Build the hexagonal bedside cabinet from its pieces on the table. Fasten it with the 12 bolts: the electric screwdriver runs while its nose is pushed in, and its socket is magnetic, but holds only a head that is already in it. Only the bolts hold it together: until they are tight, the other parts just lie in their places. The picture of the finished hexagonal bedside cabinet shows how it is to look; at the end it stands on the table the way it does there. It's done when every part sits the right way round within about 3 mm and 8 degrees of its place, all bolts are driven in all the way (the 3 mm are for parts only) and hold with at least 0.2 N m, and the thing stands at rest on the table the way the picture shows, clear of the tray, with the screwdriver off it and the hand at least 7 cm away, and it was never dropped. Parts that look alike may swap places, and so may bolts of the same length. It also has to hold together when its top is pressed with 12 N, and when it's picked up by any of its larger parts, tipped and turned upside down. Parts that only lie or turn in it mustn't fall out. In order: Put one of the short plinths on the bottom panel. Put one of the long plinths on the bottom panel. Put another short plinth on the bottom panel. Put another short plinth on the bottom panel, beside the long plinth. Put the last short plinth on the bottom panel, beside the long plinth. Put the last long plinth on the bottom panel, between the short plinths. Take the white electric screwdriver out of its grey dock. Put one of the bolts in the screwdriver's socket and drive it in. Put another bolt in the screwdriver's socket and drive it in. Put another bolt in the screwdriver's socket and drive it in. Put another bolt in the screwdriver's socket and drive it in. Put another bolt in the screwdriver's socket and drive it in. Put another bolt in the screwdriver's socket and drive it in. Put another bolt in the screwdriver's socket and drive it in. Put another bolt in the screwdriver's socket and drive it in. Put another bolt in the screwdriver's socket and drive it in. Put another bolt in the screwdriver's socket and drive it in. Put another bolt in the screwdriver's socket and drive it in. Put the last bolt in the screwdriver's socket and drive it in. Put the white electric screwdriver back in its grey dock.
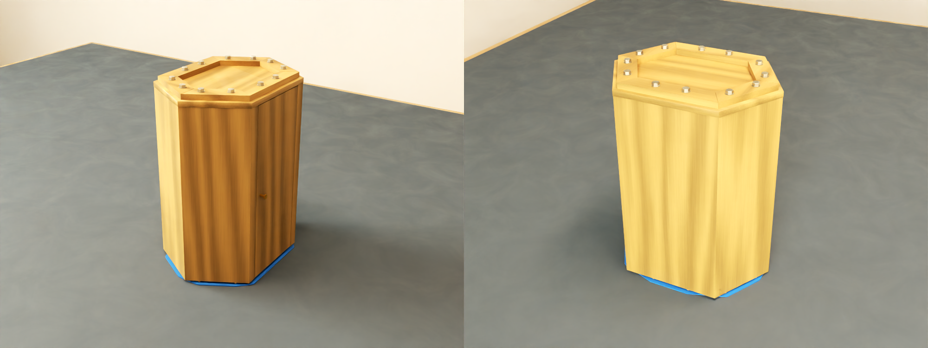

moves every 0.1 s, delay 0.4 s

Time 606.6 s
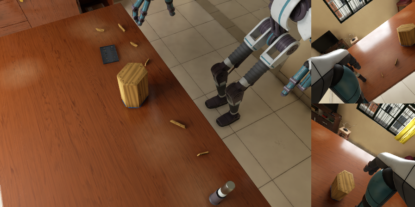C557 R497642449500600500408500462119t521487652i530630654m506630655e495647554 L612642363500600501592500539086t521514652i522371653m508445593e699681366

L473513500503498500500e484507497
L471514501e482507497
L468515502502499501500e480508497
L466515503502499501500e479508497
L464515505502499501500e477507496
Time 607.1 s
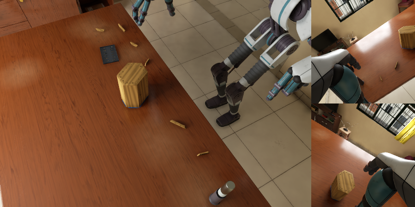C557 R497642449500600500408500462119t521487652i530630654m506630655e495647554 L602648362499600505592499540086t521514652i522371653m508445593e693684365

L463516507502499501500e476506496
L461517509e475506497
L460515510501499501500e473505497
L460515511e472504497
L461515513500499500500e473503497
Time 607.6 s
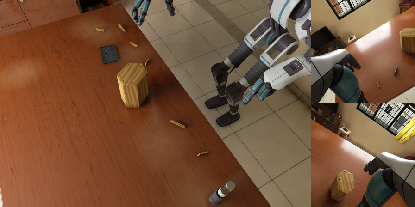C557 R497642449500600500408500462119t521487652i530630654m506630655e495647554 L584655364499600509591497542086t521514652i522371653m508445593e683686362

L461514514499500500500
L462513515e474500498
L463514516498500501500
L465512516e475500498
L467511516498500501500e478496497
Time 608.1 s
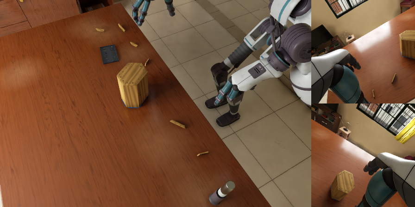C557 R497642449500600500408500462119t521487652i530630654m506630655e495647554 L564663370500599511590495543086t521514652i522371653m508445593e670687360

L470510516498501501500e480495498
L472509516497501501500e481495499
L475509514497500501500e484495499
L478509513497500501500e485494498
L481507512e487494498
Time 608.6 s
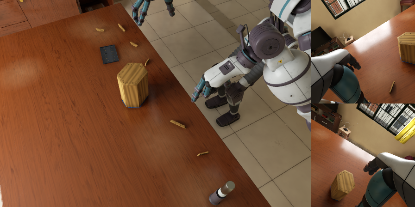C557 R497642449500600500408500462119t521487652i530630654m506630655e495647554 L546669377501600507590496543086t521514652i522371653m508445593e657685358

L484506510498501501500e489495499
L486504508e491495499
L489504507498500500500
L492503505e495497500
L495502503499500501500
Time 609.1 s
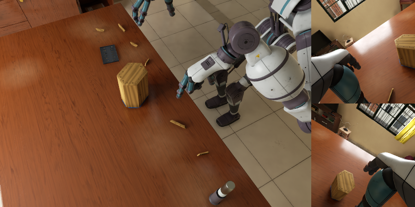C557 R497642449500600500408500462119t521487652i530630654m506630655e495647554 L534674384500600503590498543086t521514652i522371653m508445593e647682357

L498501501
L500502501
hold
hold
hold
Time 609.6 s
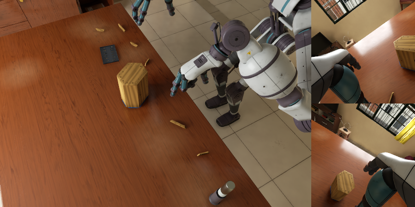C557 R497642449500600500408500462119t521487652i530630654m506630655e495646554 L529675386500600500591500543086t521514652i522371653m508445593e643680357

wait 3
Ri498500500m500488500
Ri495500500m500458491
Ri493500499m501434464
Ri494500499m503444446
Rm501472457
Rm501493477
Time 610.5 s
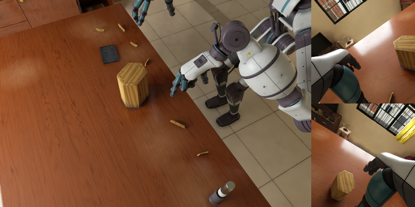C557 R497642449500600500408500462119t521486652i529630654m506627655e495646554 L530675386500600500591500542086t521514652i522371653m508445593e643681357

Rm501498490
hold
hold
hold
hold
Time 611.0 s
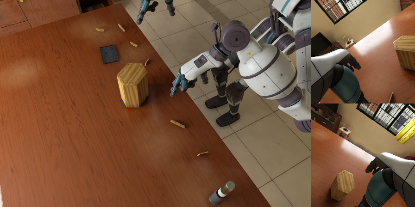C557 R497642449500600500408500462085t521486652i522629653m508555598e495646554 L530675386500600500591500542086t521514652i522371653m508445593e643681357

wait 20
R499502502500501500500t500503501i500490502 L501502501t500497501i500510502
R496505504499503499500t500507501i500486502e499499508 L503507501500498501500t500493501i500514502
R491510509498506498500t500509501i500485501e498494518 L506516502501496502500t500491501i500515501
R486514515498509497500t500510500i500489500e497487529 L509526503502494503500t500490500i500511500
R482518522497513496500t500510500i500490500e498482539 L512537505503491504500t500490500i500510500e533509501
R478522527496516495500t500510500i500490496e500479545 L515546506504489505500t500490500i500510496
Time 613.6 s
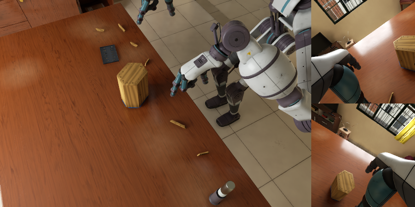C557 R497642449500600500407500462083t521487652i522626653m509554593e495647554 L530676387500600500591500542084t521513652i522374653m508445593e644681357

R475525529496518495500t500510500i501490490e502476547 L516550506505487506500t500490500i501511490
R474529530496518496500t500510499i502491485e504475545 L517553506505487506500t500491499i502510485
R474530529496519496500t500510494i502493488e505484539 L518553505505487506500t500490494i502507488
R474529529496519496500t501511486i501496492 L518553505505487506500t501489486i501503492
R475528529497519496500t502510482i501497496 L517553505506487506500t502489482i501502496
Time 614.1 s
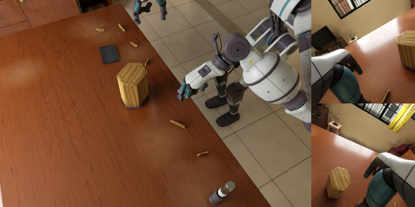C557 R489650457505600495402504480056t522503653i522604653m509554593e494640570 L534691388494600504584503554056t522497653i522396653m508445593e657684358

R475532530498519497500t501504490e503518522 L514555506506487505500t501496490
R475529530498519498500t501503494 L510550504506488505500t501497493
R475529530498519498500t500502500i500497499m500500499 L509548503506489504500t500498500i500503499m500500499
R475530530498519498500t500505500i500495499m500500496 L507542502505490504500t500495500i500505498m500501496
R475529530499519499500t500501498i500501500m499500500e504513517 L504534501503492503500t500494500i501506498e509519512
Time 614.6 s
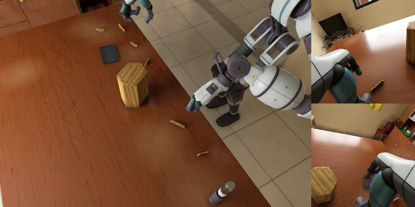C557 R476666472510599486401512513031t523521640i524592636m509554593e496637588 L543718392481598511569505572032t523479640i524408636m508445593e677690363

R474529530499519500500m500500502 L501525501502495502500t500500498i499497501m500500501
R475529530500519500500 L500516499501497501500
R474528530500520500500 L499508499501498500500i499496501
R474528531500520500500e504511511 Li500499500m500500501
R473529531500519501500
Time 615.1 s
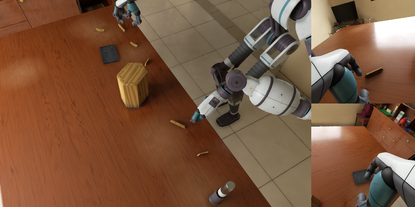C557 R463681487508597479412516544025t524526635i525588635m509554591e498645598 L546740393471594516554502584023t524473635i525413633m508446590e686700371

R473530531500519502500
R474531530501519502500t500503500i500497500e503512506 Lt500496500i500503500
R475531530502519502500t500507500i501493500 Lt501493500i501507500
R475530530502519503500t500510500i501490500 Lt500490500i501510500
R476531530502519503500t500503500i500495500 Lt500497500i500505500
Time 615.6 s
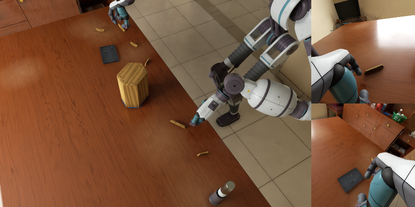C557 R449695503500597477432517572027t524525633i525591635m509554593e500652605 L546745393470594516551501586027t524475633i525409635m508446593e687703372

R476531530502519503500i500496500e501511498 Li501504500
R475532529503519504500t500499500 Lt500501500i500502500
R475532528504519505500t500502500 Lt500498500
R475533527504519505500t500504500 Lt500500499i500501500
R474532528504518505500t500501500i500498500m500500499e499512488 Lt501497499i501504499m500500498
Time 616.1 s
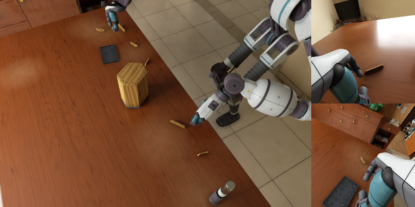C557 R436711518489597480460514590015t524533633i526582635m509554593e502659607 L546745393470594516551501586015t524466633i526418635m508446593e687703372

R475532529505518506500t501503499i501496499m500500497 Lt501494498i501507498m500501496
R476530529505517506500t501506498i501494498m500499496 Lt501493498i501506497
R479530527505516506500t500501500i500502500m500500501 Lt499500501i499496501m500499502
R481526524505513505500i499504501 Lt499503502m500500503
R485522518504510504500e498508486 Lm500500503
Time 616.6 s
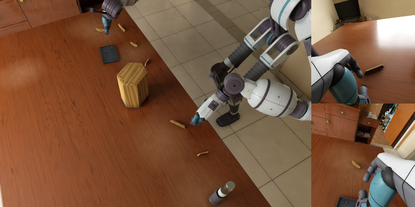C557 R422728534478597491491507599012t524534633i526580635m509554593e502666603 L546745393470594516551501586013t524466633i526420635m508446592e687703372

R489516513503508504500 Lm500500501
R493509507502505503500
R497505504
hold
R499500501
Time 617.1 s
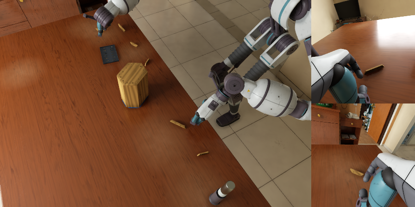C557 R411742547469595506517499599011t524536633i526580635m509554593e501672596 L546745393470594516551501586011t524464633i526420635m508446592e687703372

hold
hold
hold
hold
hold
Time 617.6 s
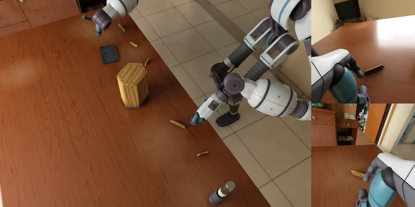C557 R409745550467594509521498598011t524536633i526581635m509554593e501673594 L546744393470594516551501586011t524464633i526419635m508446593e687703372

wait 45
R502500499
R504500499
R507500498
R508500498500499500500
R508500498
R507500499
R505500498
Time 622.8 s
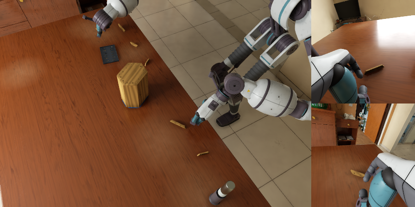C557 R410745549467594509521498598011t524536633i526581635m509554593e501673594 L546745393470594516551501586011t524464633i526419635m508446593e687703372

hold
hold
hold
hold
hold
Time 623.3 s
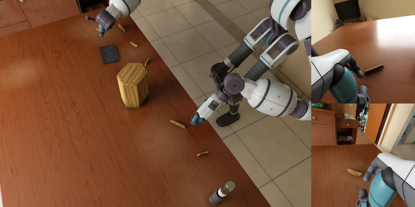C557 R413744549467594509520498598011t524536633i526581635m509554593e502674597 L546745393470594516551501586011t524464633i526419635m508446593e687703372

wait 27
R499500501
R498501504
R496502508
R494505515
R491506521e502498510
R489507526
R488506528
R489506526
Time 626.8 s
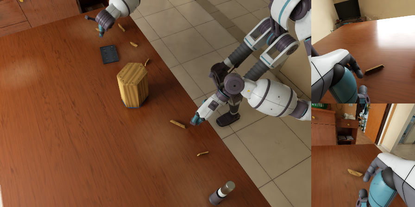C557 R412745550467594509520498598011t524536633i526581635m509554593e502674597 L546745393470594516551501586011t524464633i526419635m508446593e687703372

R490507524
R493510519e502500506
R495512515
R498510509500499501500
R500508507
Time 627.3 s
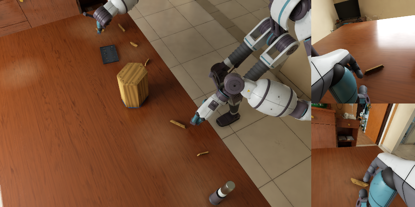C557 R406749563467594509520498598011t524536633i526581635m509554593e503674602 L546744393470594516551501586011t524464633i526419635m508446593e687703372

R501504506
R502502506
R501502504
R500503502
R499503500
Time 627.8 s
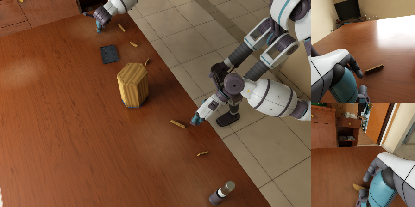C557 R405754570467594508520498598011t524536633i526581635m509554593e504675605 L546745393470594516551501586011t524464633i526419635m508446593e687703372

R499503498
R500502498
R500502498
hold
hold
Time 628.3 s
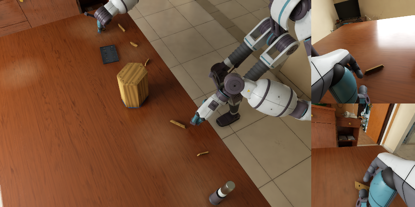C557 R405755571467594508520498598011t524536633i526581635m509554593e505675605 L546745393470594516551501586011t524464633i526419635m508446593e687703372

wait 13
Rt500501500i500499500
Rt500505500i501495500
Rt500501500i500499500
Rt500503499i500498499m500500497
Rt500504498i500497498m500499496
Rm500500496
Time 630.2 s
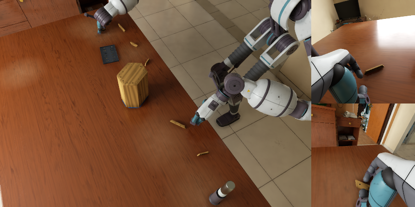C557 R405755570467594508520498598010t524536633i526580635m509554593e505676605 L546745393470594516551501586011t524464633i526419635m508446593e687703372

Ri500497499m500500496
R500501500t500502500i500498500m500500496
Ri500498500m500500496
Rt500503500i500497500m500500496
R500501500m500500496
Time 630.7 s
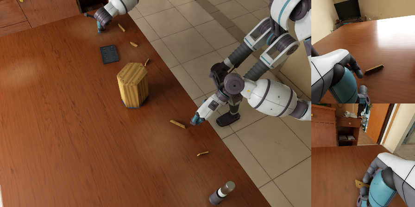C557 R405755570467594508520498598002t524542631i527575633m509554588e505676605 L546745393470594516551501586011t524464633i526419635m508446593e687703372

Rm500500496
Rm500501497
Rt500504499i500496499
Ri501496499m500501499
Ri501495498m500501499
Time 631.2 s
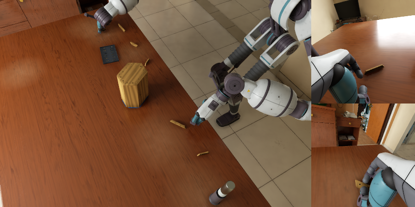C557 R405755570467594508520498598001t524542632i527575634m509554582e505676605 L546745393470594516551501586011t524464633i526419635m508446593e687703372

Rt501505499
hold
hold
hold
hold
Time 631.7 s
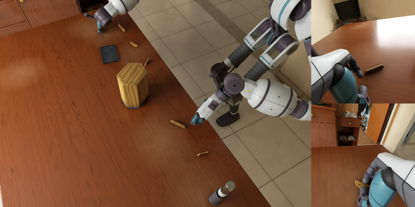C557 R405755570467594508520498598002t524543632i527574635m509556579e505676605 L546745393470594516551501586011t524464633i526419635m508446593e687703372

hold
hold
Re527577487
hold
hold
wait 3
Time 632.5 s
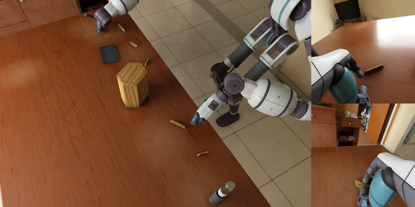C557 R404755569466594508518499598002t524543633i527574635m509556579e506679604 L546744393470594516551501586011t524464633i526419635m508446593e687703372

hold
hold
hold
hold
hold
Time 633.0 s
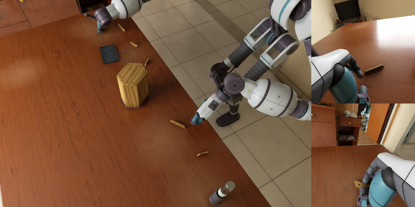C557 R405755570467594508520499598002t525542633i527574635m509556579e512695601 L546744393470594516551501586011t524464633i526419635m508446593e687703372

hold
hold
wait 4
R500500500t500505497
R500498500
R500492500499499499500
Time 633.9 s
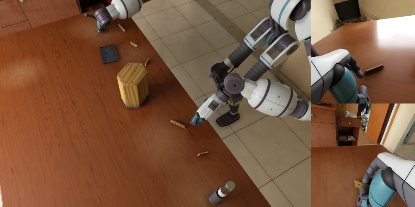C557 R405755570467594508520498598002t525542633i527574635m509556579e512695602 L546745393470594516551501586011t524464633i526419635m508446593e687703372

R500485498499497499500t500505498
R502477495498494498500
R503472491497491497500
R504467486495487496500
R506465479495484495500e499485515
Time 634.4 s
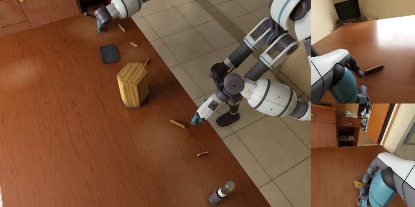C557 R405754570467594507519499598002t524543633i527574635m509556579e512695602 L546745393470594516551501586011t524464633i526419635m508446593e687703372

R508465472495483495500
R510466466494482495500
R512471462494481495500e498490505
R512472460494481496500
R512475457495481496500
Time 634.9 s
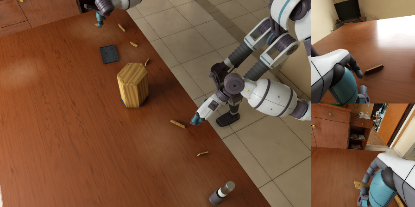C557 R407738562473596495498504600002t524543633i527574635m509556579e512690609 L546744393470594516551501586011t524464633i526419635m508446593e687703372

R513478455495480496500e495494495
R513479453495480497500
R515481453496480498500
R515482454496480498500e495496491
R514483454496480498500
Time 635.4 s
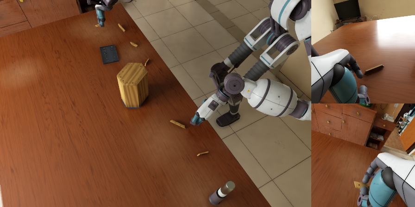C557 R414724541484597479466514593002t524543633i527574635m509556579e510685610 L546745393470594516551501586011t524464633i526419635m508446593e687703372

R513483454496481499500
R512486453496480499500e494497486
R512487454496480500500
R514487454496480501500
R516489453496480501500e496499485
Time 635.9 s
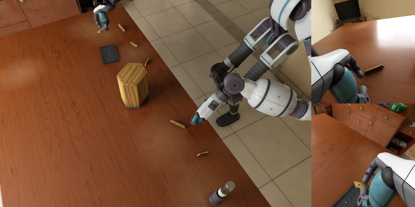C557 R422714517497595470436522574002t524543633i527574635m509556579e507682605 L546744393470594516551501586011t524464633i526419635m508446593e687703372

R517490452497480501500i500496499
R516490451497481502500
R516492450497481503500t501505498
R515491450497480503500t501506498i501495498e495499479
R515491450497480503500
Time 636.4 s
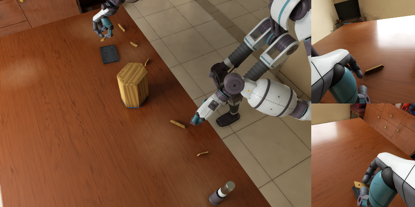C557 R430707493508594466415525546002t524543633i527574635m509556579e504681597 L546744393470594516551501586011t524464633i526419635m508446593e686703372

R515491450497481504500
R516493450496481504500e497499476
R517493449496481505500
R517494450497481506500
R516496451497481506500
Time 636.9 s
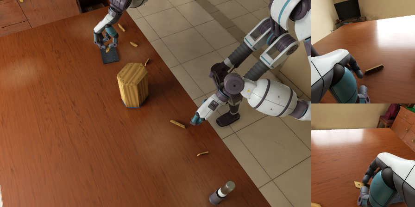C557 R439703467516593466403521512001t524543633i527574636m509556579e502681585 L546745393470594516551501586011t524464633i526419635m508446593e686703372

R515496452497482506500e499499474
R514497454497483506500
R514499458497485506500
R511503465497488505500
R508505473497491504500
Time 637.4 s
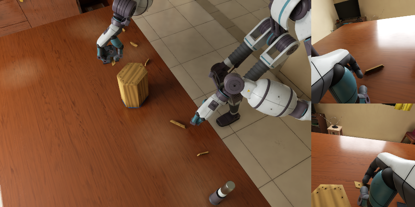C557 R448700441519593468403512478001t524543633i527574636m509556579e500681571 L546745393470594516551501586011t524464633i526419635m508446593e687703372

R505507482498494502500
R502507490499496502500
R501506495499498501500e500501499
R500504498
R500503500
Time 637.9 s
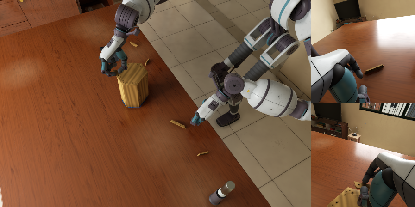C557 R454700423518593469410503456001t524543633i527574636m509556579e501681558 L546745393470594516551501586011t524464633i526419635m508446593e687703372

hold
hold
hold
hold
hold
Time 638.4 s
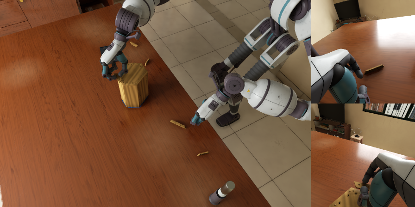C557 R454703421518593469411502454001t524543633i527574636m509556579e501682557 L546745393470594516551501586011t524464633i526419635m508446593e687703372

hold
hold
hold
Ri501494497
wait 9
R501500501500501500500
R503500502500503500500
R505500502499504500500
R507500502499505501500
